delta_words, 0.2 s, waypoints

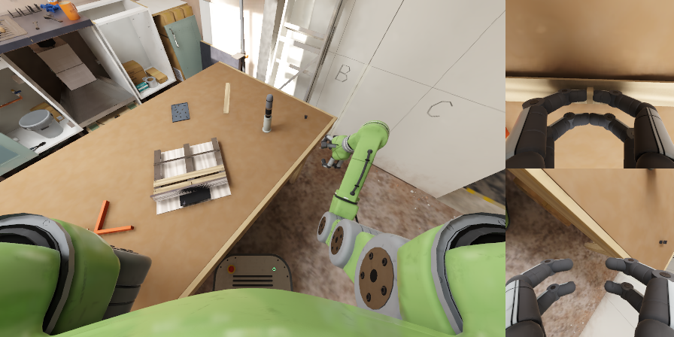R 322 618 460, -14 91 40, 2 -40 92, 42, tips 18 -29 131, 18 29 131, -18 28 130, -18 -28 130. L -759 668 129, -2 99 12, -99 0 -17, 3, tips 18 9 130, 18 -10 130, -18 -6 129, -18 6 129. Base. Head 0 58. Camera 1448, 0 85 53, 100 0 0

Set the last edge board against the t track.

R right 0 tipaway 0 open 1t500500500m500500500r500500500 L right 3 up 13 away 4 tipaway 0 close 3t500495496i500511494m500508496r500492496 B500500500
